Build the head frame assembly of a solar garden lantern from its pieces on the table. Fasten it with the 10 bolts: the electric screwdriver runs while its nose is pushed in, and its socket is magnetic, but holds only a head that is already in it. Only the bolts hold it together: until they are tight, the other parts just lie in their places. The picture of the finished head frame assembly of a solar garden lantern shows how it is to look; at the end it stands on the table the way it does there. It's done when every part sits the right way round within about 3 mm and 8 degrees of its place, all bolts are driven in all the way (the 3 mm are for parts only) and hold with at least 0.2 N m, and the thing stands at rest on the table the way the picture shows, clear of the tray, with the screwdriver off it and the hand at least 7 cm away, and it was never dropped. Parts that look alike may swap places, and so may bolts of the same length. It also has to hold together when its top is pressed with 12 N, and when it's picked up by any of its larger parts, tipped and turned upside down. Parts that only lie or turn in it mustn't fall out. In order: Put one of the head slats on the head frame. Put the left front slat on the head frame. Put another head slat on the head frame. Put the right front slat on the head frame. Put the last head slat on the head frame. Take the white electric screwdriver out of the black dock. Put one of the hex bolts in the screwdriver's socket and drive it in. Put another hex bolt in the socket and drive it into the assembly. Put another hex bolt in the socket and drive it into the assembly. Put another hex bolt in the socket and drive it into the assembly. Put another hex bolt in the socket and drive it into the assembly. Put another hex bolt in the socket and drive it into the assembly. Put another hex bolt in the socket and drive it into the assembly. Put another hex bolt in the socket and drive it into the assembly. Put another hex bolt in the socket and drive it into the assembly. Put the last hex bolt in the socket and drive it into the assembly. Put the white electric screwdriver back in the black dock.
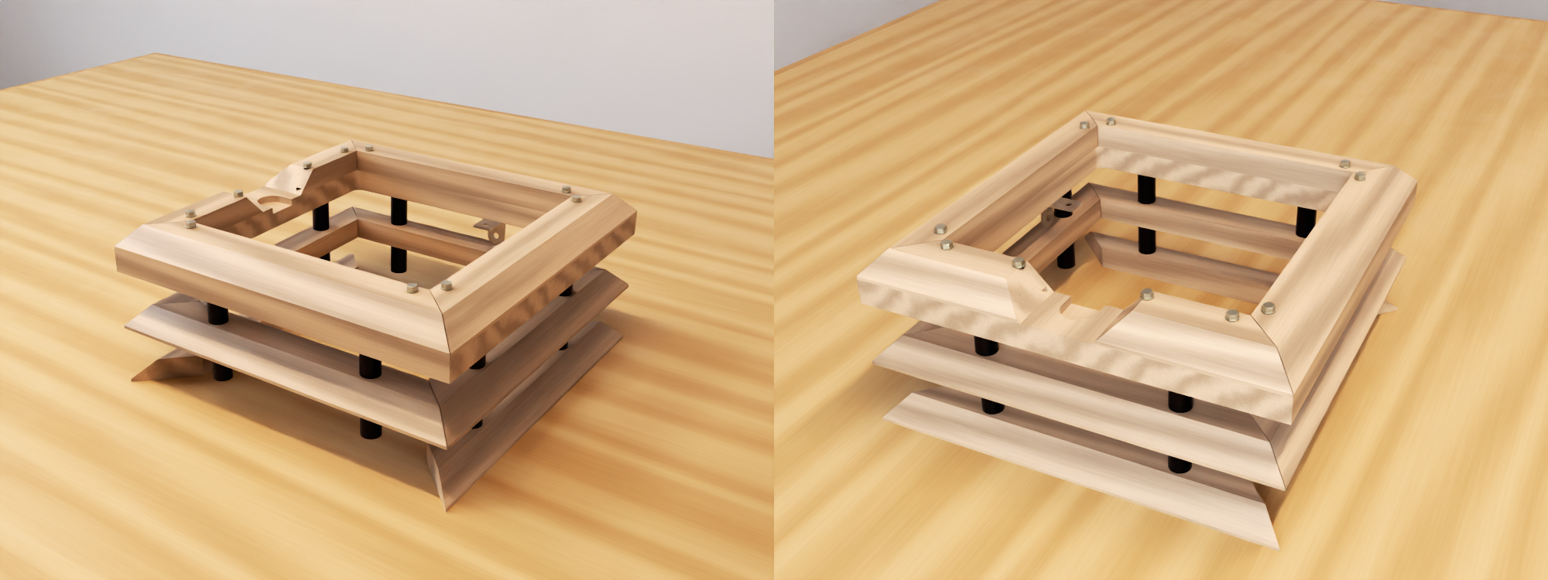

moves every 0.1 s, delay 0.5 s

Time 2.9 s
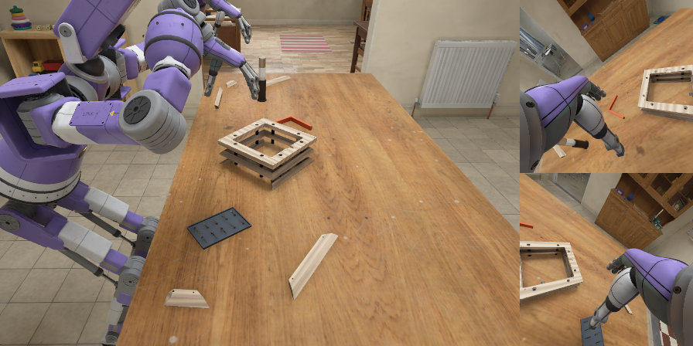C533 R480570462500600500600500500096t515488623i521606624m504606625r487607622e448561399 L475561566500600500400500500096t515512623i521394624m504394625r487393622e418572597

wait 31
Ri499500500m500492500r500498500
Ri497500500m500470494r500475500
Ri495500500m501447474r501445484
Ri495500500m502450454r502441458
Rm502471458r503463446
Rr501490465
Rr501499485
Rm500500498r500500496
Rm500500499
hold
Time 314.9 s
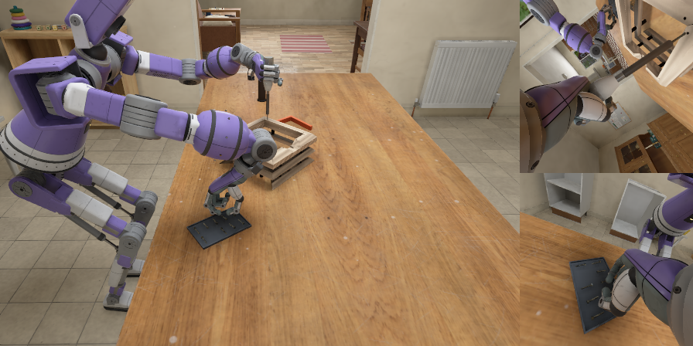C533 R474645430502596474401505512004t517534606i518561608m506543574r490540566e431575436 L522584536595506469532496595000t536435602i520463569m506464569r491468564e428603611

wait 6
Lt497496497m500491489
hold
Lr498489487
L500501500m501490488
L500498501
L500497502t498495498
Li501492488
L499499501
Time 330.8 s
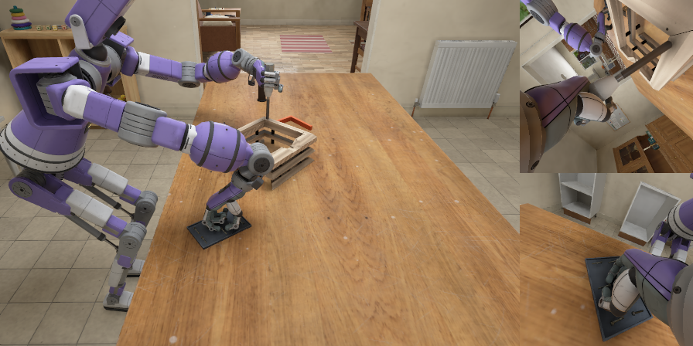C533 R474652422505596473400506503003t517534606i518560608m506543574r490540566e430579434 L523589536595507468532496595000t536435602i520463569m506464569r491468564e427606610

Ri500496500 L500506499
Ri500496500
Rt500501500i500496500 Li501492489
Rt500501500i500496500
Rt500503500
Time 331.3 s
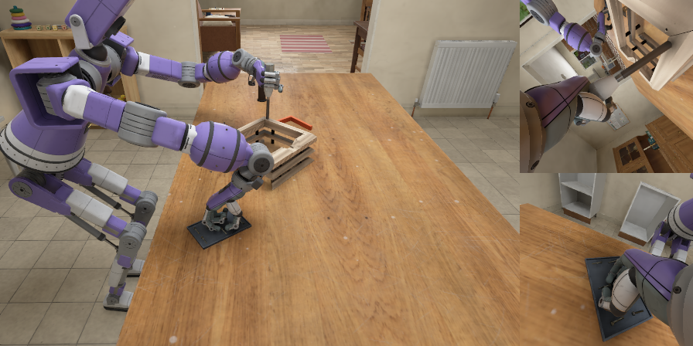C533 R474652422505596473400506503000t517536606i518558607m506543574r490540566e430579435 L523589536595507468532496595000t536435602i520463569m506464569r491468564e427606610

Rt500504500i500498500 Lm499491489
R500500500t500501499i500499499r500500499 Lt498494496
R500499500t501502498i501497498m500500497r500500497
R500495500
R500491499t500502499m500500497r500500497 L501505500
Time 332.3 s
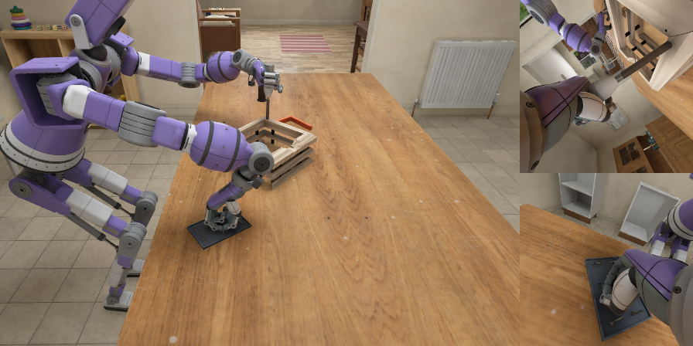C533 R474650422505596473400506503000t518540606i520553608m506543571r490540563e430578434 L523590536595507468532496595000t535435602i520463569m505464568r491468564e427606610

Rr500501499
hold
hold
hold
hold
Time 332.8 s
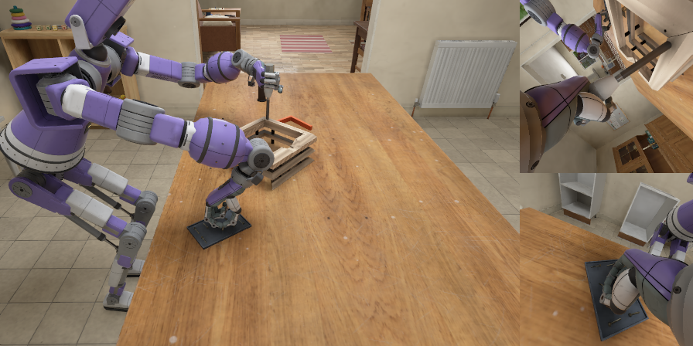C533 R474649422505596473400506503000t518540606i519552608m506544567r490541560e430576434 L523590536595507469532496595000t535435602i520463569m506464568r491468564e427607610

hold
Rm500500501
Rt500502499i500498499r500500501
Rm500499502 Li502492489
Rt500501499r500499502 Lt499495497
hold
Rm500500501
hold
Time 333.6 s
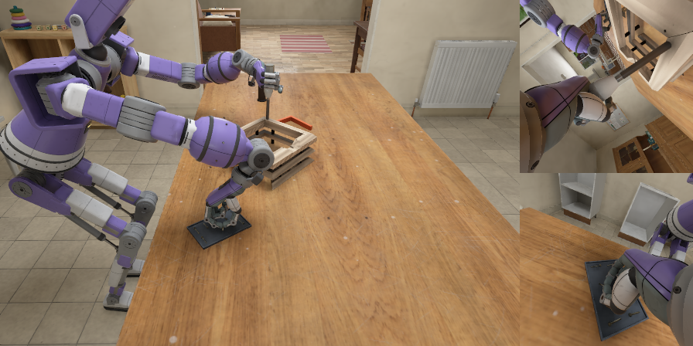C533 R474649422505596473400506503000t518540606i520552608m506544567r490542559e430576434 L523590536595507468532496595000t535435602i520463569m506464568r491468564e427607610

Rr500500501
Rm500500501 L500504500
L500503500
L500502500499498499500
L499500501499497499500m500490489r499489488
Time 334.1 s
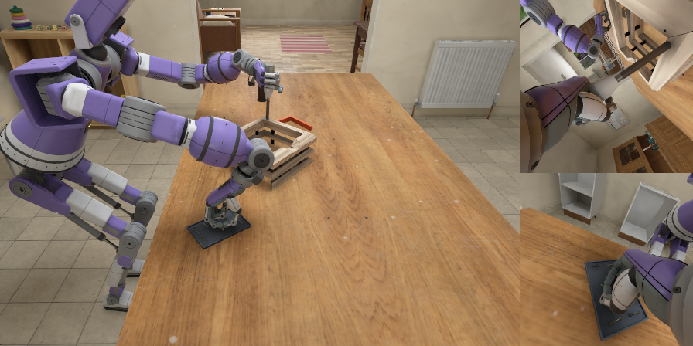C533 R474649422505596473400506503000t518539606i519552608m506543569r490541561e430576434 L523590536595507468532496595000t536435602i520463569m506464568r491468564e427607610

L499499502499497499500
Rt500501500 L499498501499497499500
L499496501
L499495500500499499500t498494497
L499494500
Li501493488
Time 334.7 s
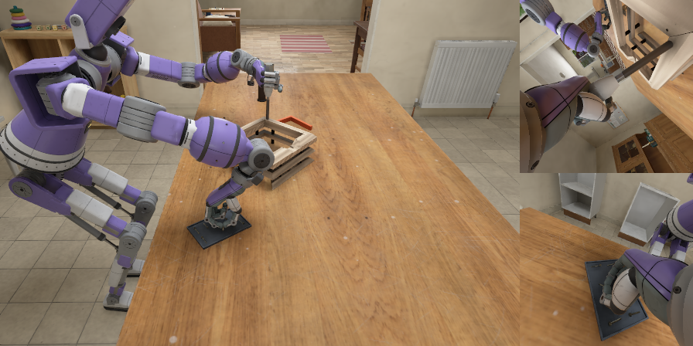C533 R474649422505596473400506503000t518539606i519552608m506543570r490541562e430576434 L523589536596507471529496596000t536435602i520463569m506464568r491468564e426606611

L500498501
hold
Lr499489487
L500500500
hold
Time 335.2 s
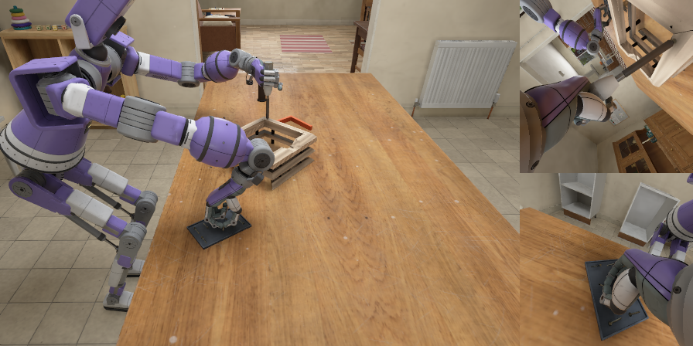C533 R474649422505596473400506503000t518539606i519552608m506543570r490541562e430576434 L522588537596505473527496596000t536435602i520463569m506464568r491468564e426606612

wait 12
Lt497495496m499490489
hold
hold
Lt498495497m500490489
hold
hold
hold
hold
hold
hold
hold
hold
Lm501490489
Lt499495498
hold
hold
R499499501501500499500 L500499500
R496496504503501499500 L500498500m500490489
R493492510506503500500 L500497499500500501500
R488488517509506500500 L500497499t498495496i502493487
R484485524513509499500 L499496500
R479484530517511498500 L496495502500501501500
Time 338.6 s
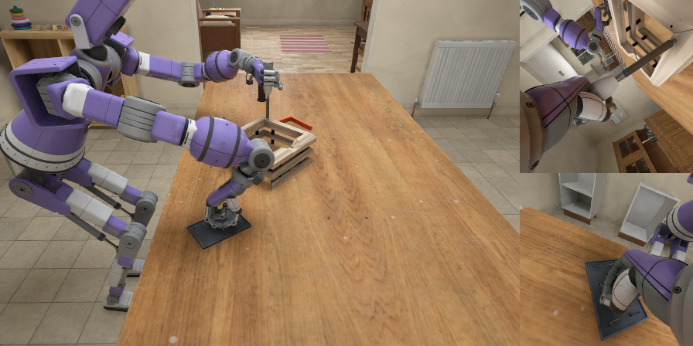C533 R474649422505596473400506503000t518539606i519552608m506543570r490541562e430575434 L522587537596505473527496596000t536435603i520463569m506464568r491468564e426606612

R476485534520513497500 L494493503t498495497
R475488537521514496500 L492494503499502501500
R476490538522514495500 L490494503499503501500
R477491539522514493500 L487495504499504501500
R477491540522515492500e463504474 L485495505498505501500r499489486
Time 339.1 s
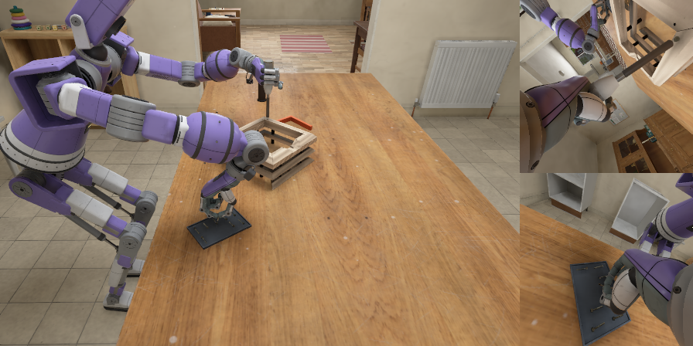C533 R468644431505599489401507514000t518539606i519552608m506543570r490541562e423571425 L522586537596505473527496596000t536435602i520463569m506464568r491468564e426605612

R478491541522515491500 L483497505498506502500
R480492542522514490500 L481499506498506502500
R481492542521514489500 L479502506498507502500m499490489
R483491542520514488500 L478503507498507501500r499489487
R486492540518514487500 L477504507498507501500
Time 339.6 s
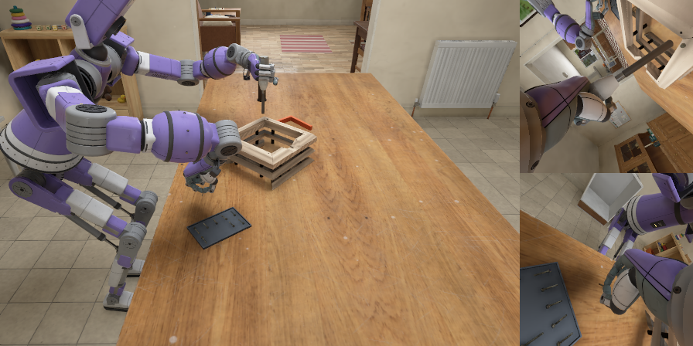C533 R457638453518596523409508540000t518539606i519552608m506543570r490541562e405572410 L517583538594506468532498595000t536435602i520463569m506464568r491468564e423606616

R489494537517513487500 L476505507497507502500
R492495535515512487500 L476505506497507502500i501493488e486508511
R496495533514512487500 L477506507498507502500
R502494532513511487500e499502500 L478507508498507502500m500490489
R509493533511510487500 L479508509498507502500
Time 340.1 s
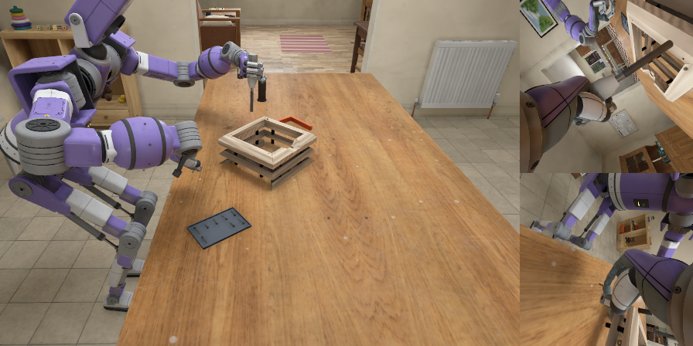C533 R448632478548574547426506566000t518539606i519552608m506543570r490541562e387577402 L504584542589506455544503590000t536435602i520463569m505464568r491468564e417610621

R514495534508508489500 L479510508498507502500
R515498537506506492500 L479511507498507502500
R512500542504504495500 L479509507498507502500
R506503545503502498500 L481508506498507502500t499494497m501490489
R501507547e560477536 L483509505499506502500e489506506
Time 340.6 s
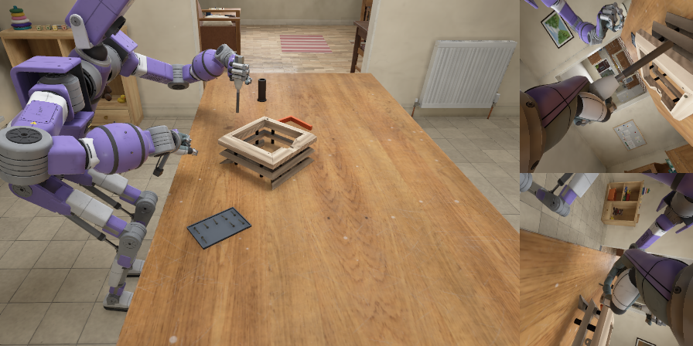C533 R449628496573548548442505582000t518539606i519552608m506543570r490541562e384579401 L492587546583506444555509583000t535435602i520463569m505464568r491468564e408614626

R498512547500500499500t500501500 L484510503499505501500
R497515545e552488547 L487510502499504501500
R498516544 L490509501499503501500
R501519543t500501499 L492510499500503501500i502493488
R505520542 L494510498500502501500
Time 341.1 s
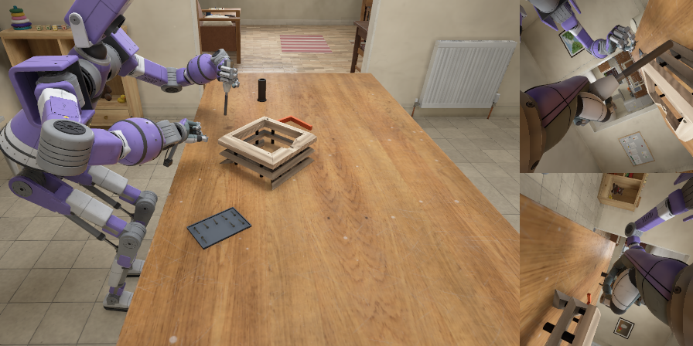C533 R455627516579539547448503585000t518539606i519552608m506543570r490541562e409574412 L482592549576506435564513576000t536435602i520463569m506464568r491468564e401618628

R508520536e522517538 L497508498500501501500
R508519527 L498508498
R506517518 L499506498m500490490e499500501
R503513511 L499504498
R501508504 L499503498
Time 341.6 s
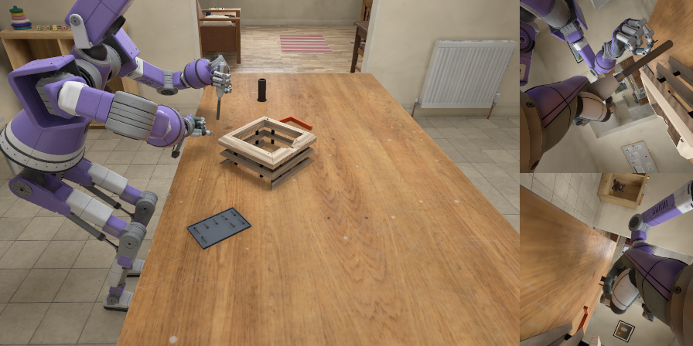C533 R456637542579539546448504585000t518540606i519552608m506543570r490541562e432573438 L475598549572505430568515571000t536435602i520463569m506464568r491468564e397622628

R500504500 L499503498t498494496
R500502499 Lm499490489r499489488
Li501493488
hold
L500500500
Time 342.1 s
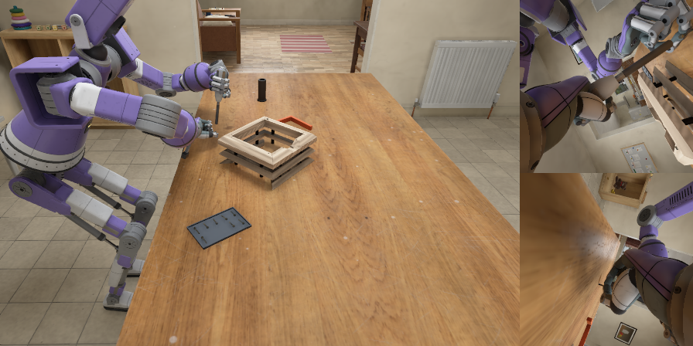C533 R459645551579539547448504585000t518540606i519552608m506543570r490541562e437581447 L475601548571505430568516571000t536435602i520463569m506464569r491468564e396623628

hold
Lt498495496m500490489
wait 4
Lt498495498
Lm501490489
R500502500 L500501499
R499505499 L499504498t498495497
R499506499 L499507497
R499505499 L499508497
R500504499 L500509497
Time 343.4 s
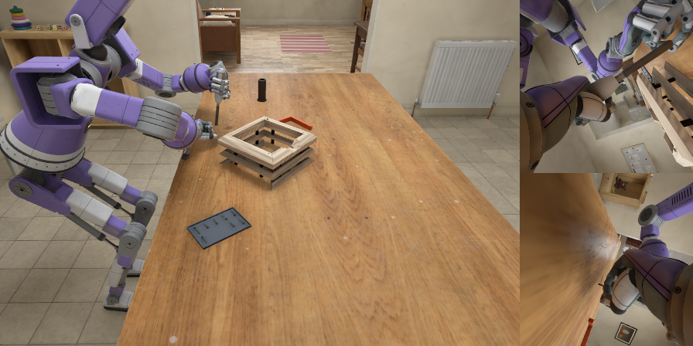C533 R459645551579539547448504585000t518540606i519552608m506543570r490541562e437581447 L475602548571505430568516571000t536435602i520463569m506464569r491468564e395623628

R500503499 L500508497
R500502499 L499507497r499489487
R499502499 L499505497
Lm500490489
R500501500
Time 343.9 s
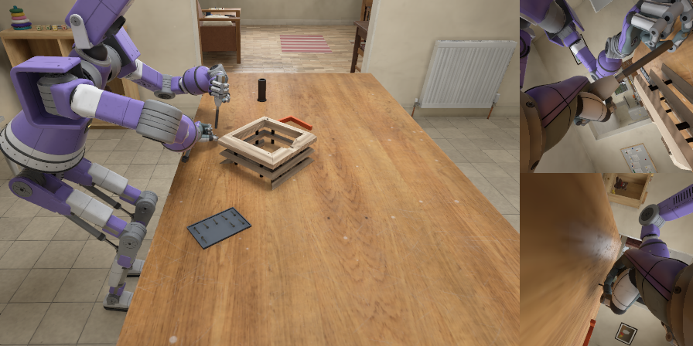C533 R458648550579539547448504585000t518540606i519552608m506543570r490541562e436583446 L474606546571505430568516571000t536435602i520463569m506464569r491468564e395625627

hold
hold
hold
hold
Lm499491489
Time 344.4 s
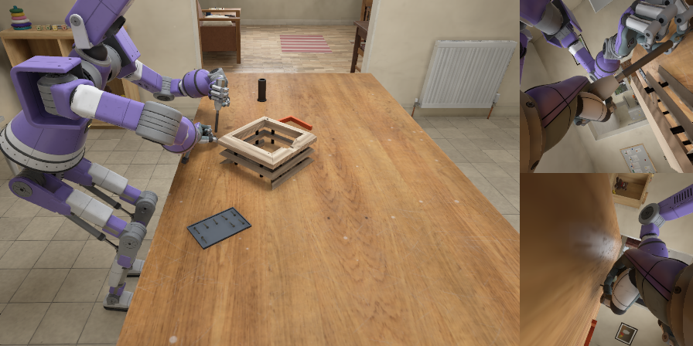C533 R458649550579539547448504585000t517539606i519552608m506543570r490541562e436584446 L474608545571505430569516571000t536435602i520463569m506464569r491468564e394626626

hold
L500500500
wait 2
Rt501504499i501497498
Rt501505498i501496497m500501498r500501498 Lm500490489
Rm500500497r500500497
Ri500495497m500500497r500500497
Rm500500497r500501497
Rm500500497r500501497 Lm501491489
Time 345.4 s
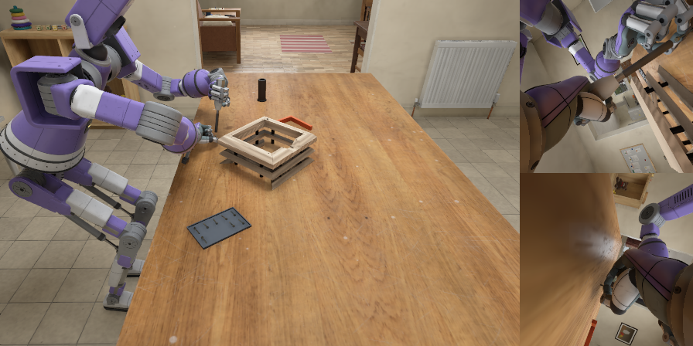C533 R458649550579539547448504585000t517539606i520552608m506543570r490541562e436584446 L474608545571505430568516571000t536435602i520463569m505464569r491468564e394626626

hold
Rm500501498r500501498
Li502493488
Rm500501499
hold
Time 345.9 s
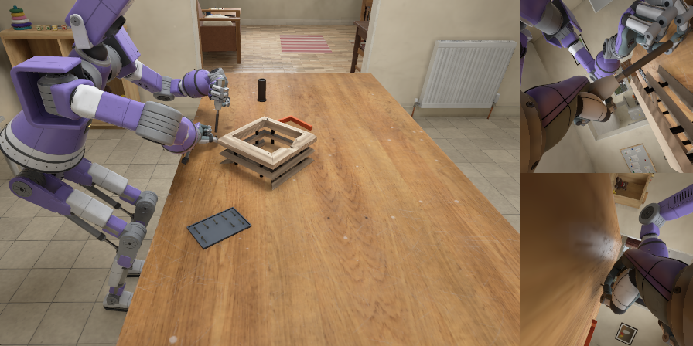C533 R458649550579539547448504585000t518540606i519552608m506544566r490542558e436584446 L474608545571505430568516571000t536435602i520463569m505464569r491468564e394626626

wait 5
Lm500490489
hold
hold
hold
hold
Lm499491488
hold
hold
hold
Lm500490489
hold
Lt498495496
hold
Li501492488
hold
hold
hold
hold
Lt498496498m501490489
hold
hold
hold
hold
L502502497501501502500m500490489
L505505494502501504500e507497499
L506507494502501504500
R500499500 L504507496501500504500
L501505498t498496498
L499503500
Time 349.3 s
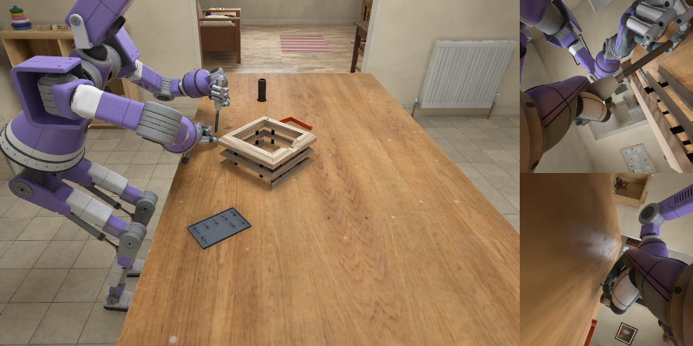C533 R458649550579539547448504585000t518540606i519552608m507545563r490543555e436584446 L474608545571505430569516571000t535435601i520463569m506464568r491468564e395626625

L499502500
L500502499
L500503498
Rt500505497 L500504498
R500500500 L500505499
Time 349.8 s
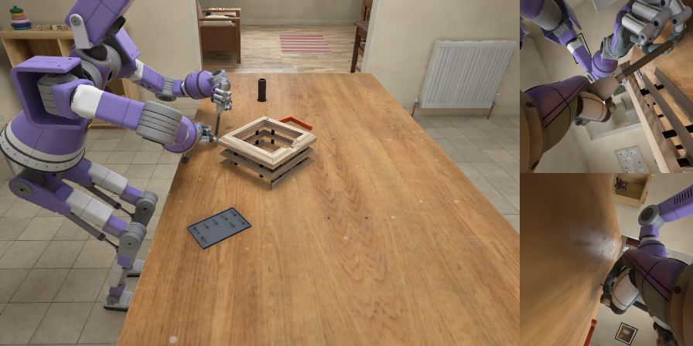C533 R458649550579539547448504585000t518540606i519552608m507545563r490543555e436584446 L476612543570510430568518571000t535435602i520463569m506464568r491468564e396627624

L499505499t499495498
Ri501496498 L499506499
L500505499
L500501500
L500498500m500490489e500498501
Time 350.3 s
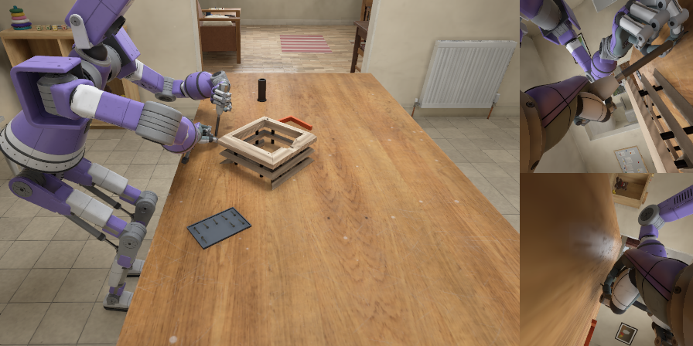C533 R458649550579539547448504585000t518539607i519551608m507545563r490543555e436584446 L476613543570511430568518571000t535435602i520463569m506464568r491468564e397627624

L500496501t498495496i502492489
L500495501
L500493501
L501493501500500500500
L501494501
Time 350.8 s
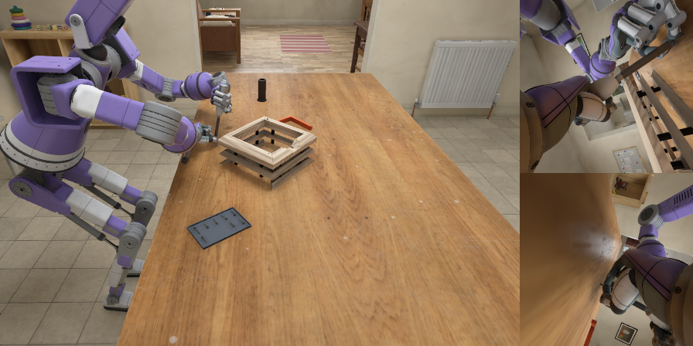C533 R458649550579539547448504585000t518539607i520552608m507545563r490543555e436584446 L476613543570512430568518571000t536435603i520463569m506464568r491468564e397626624

L501496501i502493488
hold
hold
Lt498495497
hold
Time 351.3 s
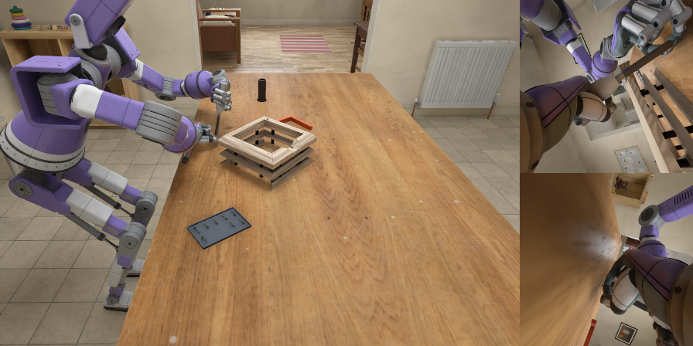C533 R458648550579539547448504585000t517539606i519552608m507545563r490543555e436584446 L476611543570511429568518571000t535435602i520463569m506464568r491468564e397626625

hold
Lm499490489
hold
Li501493488
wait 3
Lm500490489
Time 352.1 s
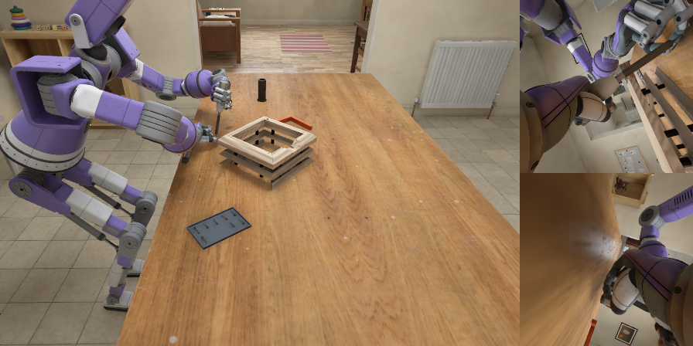C533 R458649550579539547448504585000t517539607i519552608m507545563r490543555e436584446 L476610543570510430568518571000t536435602i520463569m505464568r491468564e397625625

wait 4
Lm501490490
hold
hold
Lm500490489
Ri501495496
hold
hold
hold
Ri500495497
hold
hold
